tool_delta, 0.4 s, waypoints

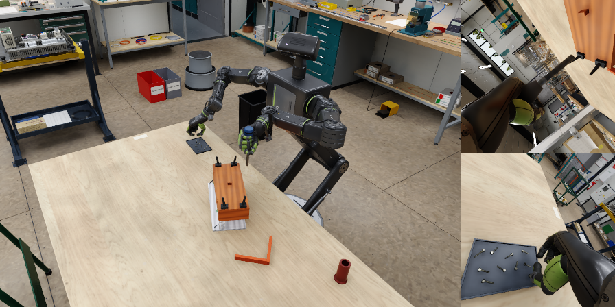R -178 1066 1739, -3 100 0, -100 -3 0, 2, tips 17 35 106, 18 60 108, 6 43 74, -10 40 66, -21 39 59. L 89 772 1150, 6 12 -99, 98 -18 4, 0, tips 15 -44 124, 17 -53 123, 6 -42 79, -10 -38 77, -22 -37 74. Base. Camera 1103, 1 56 83, 100 -2 0

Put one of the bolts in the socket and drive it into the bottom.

R501497526500500487499t500500500i500500500m500500500r500500499l500500500 L500500500500501500500t501489496i502512494m500499495r500498489l501498485 B500500500
